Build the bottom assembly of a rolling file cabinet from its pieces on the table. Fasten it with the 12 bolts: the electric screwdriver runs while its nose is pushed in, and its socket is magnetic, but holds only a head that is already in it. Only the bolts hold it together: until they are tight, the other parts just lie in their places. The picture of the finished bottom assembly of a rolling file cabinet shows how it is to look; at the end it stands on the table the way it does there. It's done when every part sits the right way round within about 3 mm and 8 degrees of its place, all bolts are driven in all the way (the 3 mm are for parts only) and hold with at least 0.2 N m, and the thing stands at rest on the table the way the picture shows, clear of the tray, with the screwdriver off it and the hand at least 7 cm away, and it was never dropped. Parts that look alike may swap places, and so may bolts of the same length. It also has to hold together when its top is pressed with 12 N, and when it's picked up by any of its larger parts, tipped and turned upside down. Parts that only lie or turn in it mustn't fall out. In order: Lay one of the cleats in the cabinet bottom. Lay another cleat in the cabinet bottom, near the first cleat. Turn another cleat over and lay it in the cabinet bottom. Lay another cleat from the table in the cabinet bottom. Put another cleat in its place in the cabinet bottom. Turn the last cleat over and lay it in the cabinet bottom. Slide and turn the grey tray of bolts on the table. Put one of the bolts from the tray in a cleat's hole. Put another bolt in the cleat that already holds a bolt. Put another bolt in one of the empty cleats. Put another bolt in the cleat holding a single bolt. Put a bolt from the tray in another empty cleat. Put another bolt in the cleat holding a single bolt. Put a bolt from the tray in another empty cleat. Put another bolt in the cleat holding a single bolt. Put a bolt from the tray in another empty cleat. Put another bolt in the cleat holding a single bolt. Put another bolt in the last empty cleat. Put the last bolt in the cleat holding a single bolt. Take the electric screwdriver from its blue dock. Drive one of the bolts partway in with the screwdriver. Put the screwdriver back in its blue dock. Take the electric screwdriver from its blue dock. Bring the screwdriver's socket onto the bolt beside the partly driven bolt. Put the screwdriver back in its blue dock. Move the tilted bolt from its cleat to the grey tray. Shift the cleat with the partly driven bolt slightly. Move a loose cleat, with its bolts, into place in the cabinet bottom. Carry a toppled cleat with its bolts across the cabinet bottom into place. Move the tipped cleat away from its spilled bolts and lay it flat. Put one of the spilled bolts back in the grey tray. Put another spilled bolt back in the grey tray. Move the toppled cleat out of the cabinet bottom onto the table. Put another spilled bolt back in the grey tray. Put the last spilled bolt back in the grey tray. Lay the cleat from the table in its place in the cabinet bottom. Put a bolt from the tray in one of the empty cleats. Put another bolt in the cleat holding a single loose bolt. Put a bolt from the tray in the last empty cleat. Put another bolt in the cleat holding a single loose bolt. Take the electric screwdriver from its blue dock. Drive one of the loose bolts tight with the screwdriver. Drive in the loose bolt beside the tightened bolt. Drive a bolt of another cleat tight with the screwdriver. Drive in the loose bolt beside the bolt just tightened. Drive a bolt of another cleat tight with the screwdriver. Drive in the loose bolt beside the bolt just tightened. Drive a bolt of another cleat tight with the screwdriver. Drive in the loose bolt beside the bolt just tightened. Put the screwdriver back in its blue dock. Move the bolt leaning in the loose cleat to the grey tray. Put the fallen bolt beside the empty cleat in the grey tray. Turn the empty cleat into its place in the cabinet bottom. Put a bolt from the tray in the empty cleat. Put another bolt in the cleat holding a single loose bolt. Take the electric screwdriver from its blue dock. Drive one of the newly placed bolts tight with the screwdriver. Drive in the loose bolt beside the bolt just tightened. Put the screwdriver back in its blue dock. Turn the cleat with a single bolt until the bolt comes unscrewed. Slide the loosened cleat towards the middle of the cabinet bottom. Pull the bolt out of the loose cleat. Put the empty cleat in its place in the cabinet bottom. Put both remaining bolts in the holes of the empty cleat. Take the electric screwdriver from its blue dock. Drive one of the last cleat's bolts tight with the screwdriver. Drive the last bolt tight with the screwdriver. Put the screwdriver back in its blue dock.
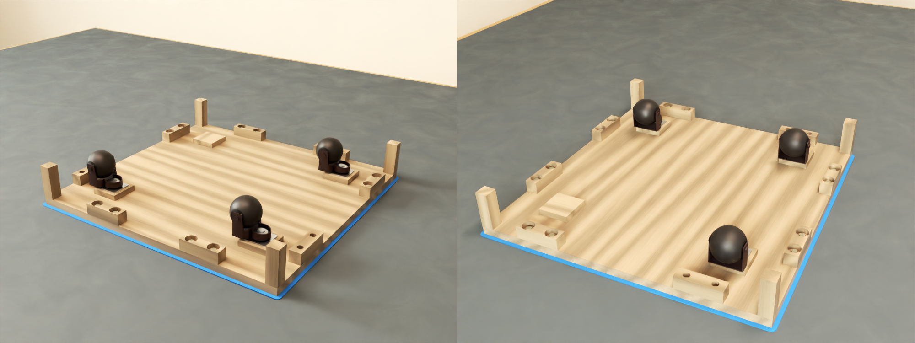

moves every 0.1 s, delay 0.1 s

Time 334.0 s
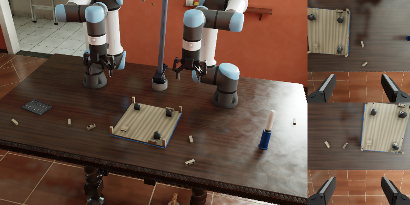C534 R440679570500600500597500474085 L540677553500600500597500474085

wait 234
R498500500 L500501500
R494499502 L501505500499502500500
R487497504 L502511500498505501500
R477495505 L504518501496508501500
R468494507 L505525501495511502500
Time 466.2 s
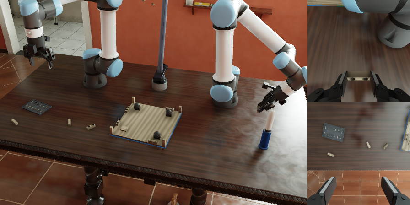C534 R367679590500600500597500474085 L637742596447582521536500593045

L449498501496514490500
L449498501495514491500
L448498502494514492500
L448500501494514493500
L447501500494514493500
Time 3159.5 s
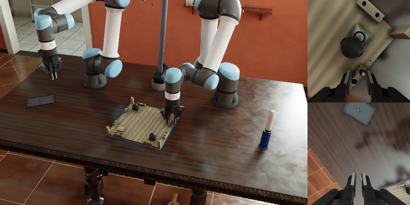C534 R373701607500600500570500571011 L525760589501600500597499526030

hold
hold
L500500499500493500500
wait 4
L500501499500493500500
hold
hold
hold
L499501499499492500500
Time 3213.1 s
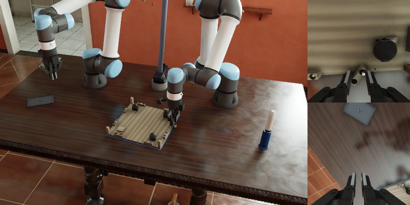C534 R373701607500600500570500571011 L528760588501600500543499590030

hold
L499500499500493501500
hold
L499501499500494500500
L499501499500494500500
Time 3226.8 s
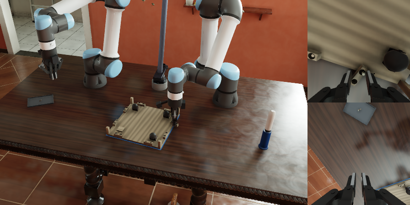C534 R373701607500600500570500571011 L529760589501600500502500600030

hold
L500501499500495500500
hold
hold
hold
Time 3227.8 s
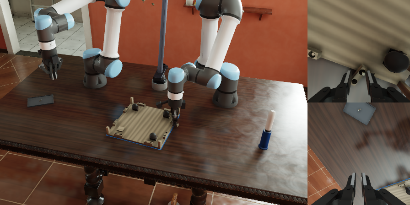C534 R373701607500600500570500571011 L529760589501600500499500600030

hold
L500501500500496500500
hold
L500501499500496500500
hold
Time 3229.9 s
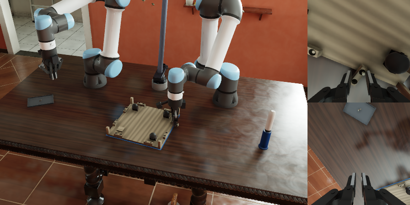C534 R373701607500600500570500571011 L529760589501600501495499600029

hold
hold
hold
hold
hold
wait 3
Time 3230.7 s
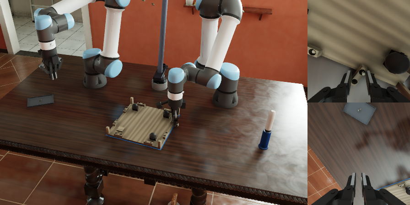C534 R373701607500600500570500571011 L529760589501600501494499600029

hold
hold
hold
hold
hold
hold
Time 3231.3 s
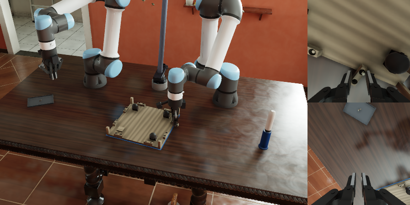C534 R373701607500600500570500571011 L529760589501600501495499600029

hold
hold
hold
hold
hold
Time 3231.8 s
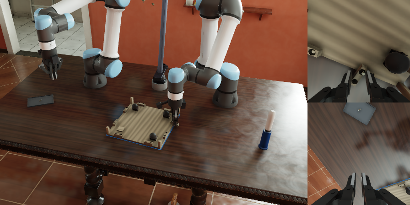C534 R373701607500600500570500571011 L529760589501600501495500600028

hold
hold
hold
hold
hold
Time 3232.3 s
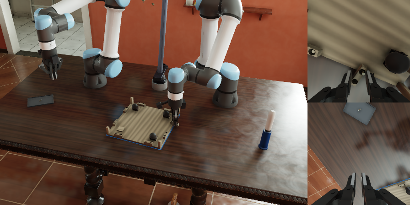C534 R373701607500600500570500571011 L529760589501600501495499600028

hold
hold
hold
hold
hold
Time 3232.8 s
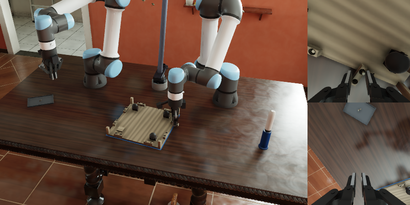C534 R373701607500600500570500571011 L529760589501600501495499600028

hold
hold
hold
hold
hold
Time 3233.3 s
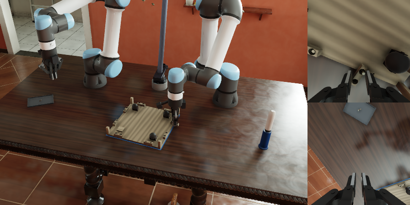C534 R373701607500600500570500571011 L529760589501600501495500600027

hold
hold
hold
hold
hold
hold
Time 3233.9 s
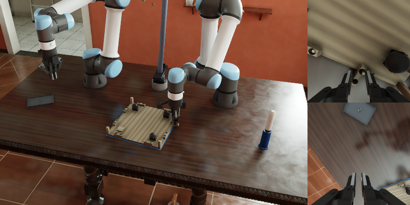C534 R373701607500600500570500571011 L529760589501600501494499600027

hold
hold
hold
hold
hold
L498501499499497501500
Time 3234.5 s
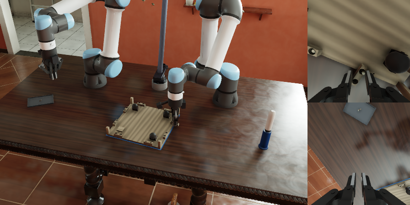C534 R373701607500600500570500571011 L529760589501600501494499600027

hold
L498501498500496501500
hold
L499501499500496501500
L499501499499496501500
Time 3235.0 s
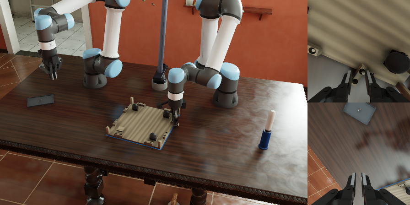C534 R373701607500600500570500571011 L529760589501600501493499600027

hold
L498501499500495500500
hold
L498501499500495501500
hold
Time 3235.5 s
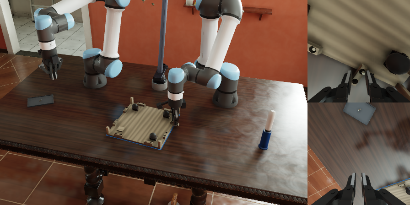C534 R373701607500600500570500571011 L529760589501600501490500600028

L498501499500495501500
L498501500
L498501500499495501500
L498501500500495501500
L498501499500495501500
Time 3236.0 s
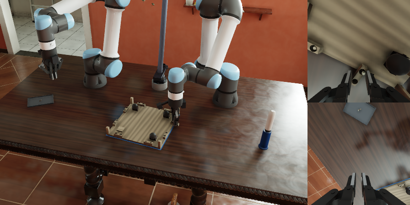C534 R373701607500600500570500571011 L529760589501600500488500599028

hold
L498501499500495501500
hold
hold
L498500499500495501500
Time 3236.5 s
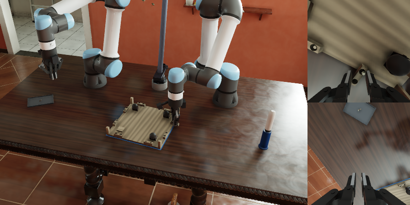C534 R373701607500600500570500571011 L529760589501600500486500599028

hold
hold
L498501499500495501500
hold
hold
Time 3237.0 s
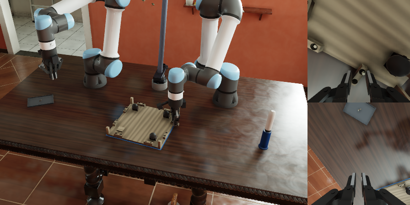C534 R373701607500600500570500571011 L529760589501600501484500599028

L498500499500495501500
hold
L499501499
L499501499499495501500
hold
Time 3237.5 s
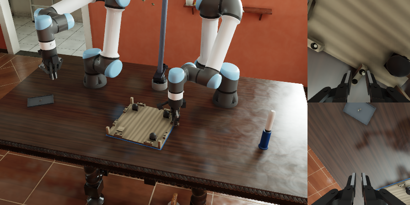C534 R373701607500600500570500571011 L529760589501600500483500598028

L499501499500495500500
hold
hold
L499501499500495501500
hold
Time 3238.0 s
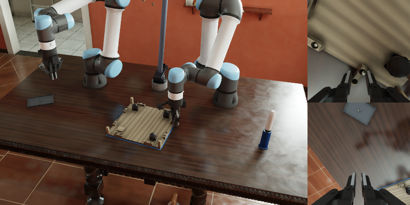C534 R373701607500600500570500571011 L529760589501600500481500598028

hold
L498501499500495500500
hold
L498501499500495501500
hold
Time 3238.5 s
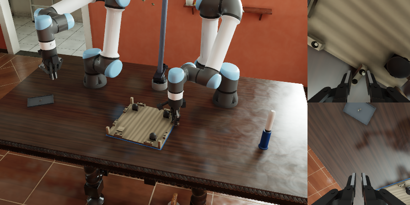C534 R373701607500600500570500571011 L529760589501600501479500598029

L498501499499495501500
hold
L499500499500495501500
hold
hold
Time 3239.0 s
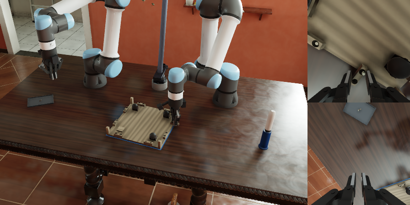C534 R373701607500600500570500571011 L529760589501600500478500598029

L499500499500495501500
hold
L499500499500495501500
hold
L499500499500495500500
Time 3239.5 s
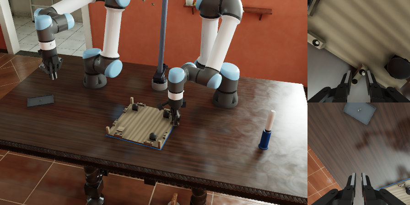C534 R373701607500600500570500571011 L529760589501600500476500597029

hold
hold
L499501499500495501500
hold
hold
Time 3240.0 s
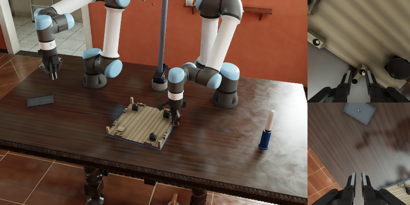C534 R373701607500600500570500571011 L529760589501600501475500597029

L499501499500495501500
hold
L499501499500495501500
hold
L499501499500495501500
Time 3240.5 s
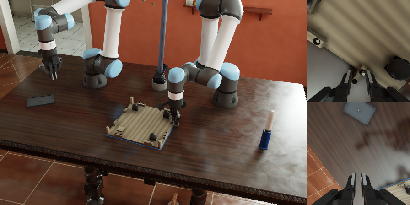C534 R373701607500600500570500571011 L530760589501600500473500596029

hold
L499501499500495500500
hold
L499501499500495501500
hold
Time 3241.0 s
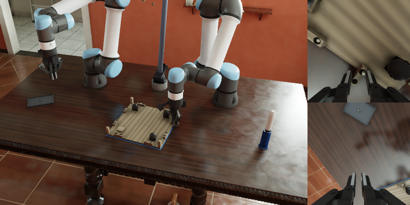C534 R373701607500600500570500571011 L530760589501600501472500596029

L499501499500495501500
hold
L499501499500495501500
hold
L499501499500495501500
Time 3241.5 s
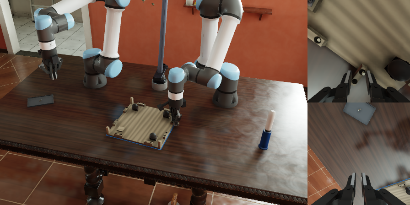C534 R373701607500600500570500571011 L530760589501600500470500595029

hold
L499500499500495500500
hold
L499500498500495501500
L499500498499495501500
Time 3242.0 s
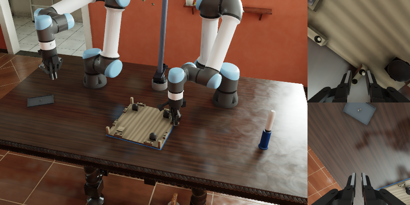C534 R373701607500600500570500571011 L530760589501600501469500595029

L499500498499495501500
hold
L499500499500495500500
hold
hold
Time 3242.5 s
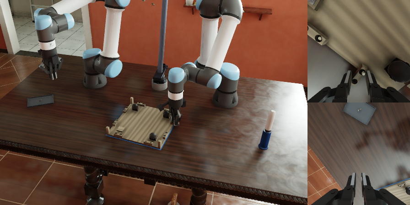C534 R373701607500600500570500571011 L530760589501600501467500594029

hold
L499501499499496501500
hold
hold
hold
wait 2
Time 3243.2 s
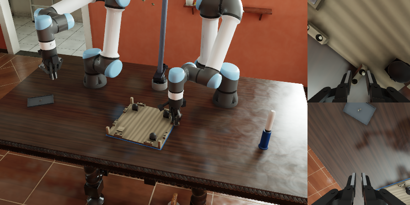C534 R373701607500600500570500571011 L530760589501600500466500594029

hold
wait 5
L499501499500497501500
L499501499500496500500
L499501499500495500500
L499501499500494501500
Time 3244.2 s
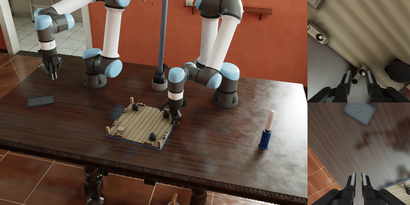C534 R373701607500600500570500571011 L530760589501600500465500594029

hold
L499500499500494501500
L499500499500494501500
L499500499500494501500
L499500499500494501500
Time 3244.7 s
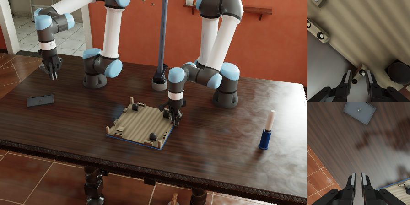C534 R373701607500600500570500571011 L530760589501600501461500592029

L499500499500494501500
L499500499500494500500
L499500499499494500500
L499500499499494501500
L499500499500494501500
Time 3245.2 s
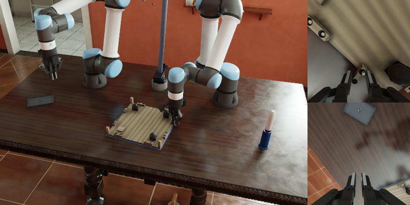C534 R373701607500600500570500571011 L530760590501600500458500591029

L499500499500494500500
hold
L499500499500495501500
hold
hold
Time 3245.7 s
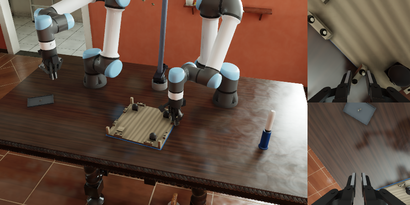C534 R373701607500600500570500571011 L530760590501600501454500589029

L499501498499496501500
hold
L499501498500496501500
L499501499500495500500
hold
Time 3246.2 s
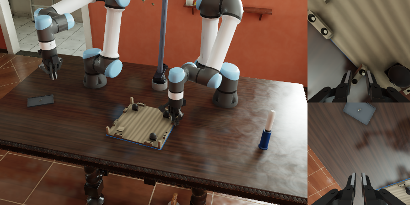C534 R373701607500600500570500571011 L530760590501600501453500588029

L500501499499496501500
L500501498499496501500
hold
L500501498500496500500
hold
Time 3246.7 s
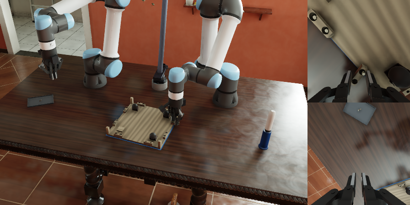C534 R373701607500600500570500571011 L530760590501600501451500587029

L500501498499496500500
L500501499499495501500
hold
L500501499500496500500
L500500499500496500500
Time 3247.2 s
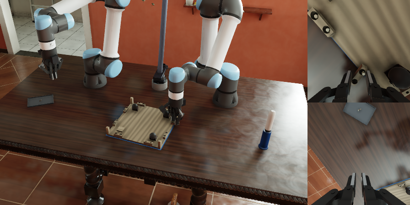C534 R373701607500600500570500571011 L530760590501600500449500586029

hold
hold
L500501499500496500500
hold
L500501499499496500500
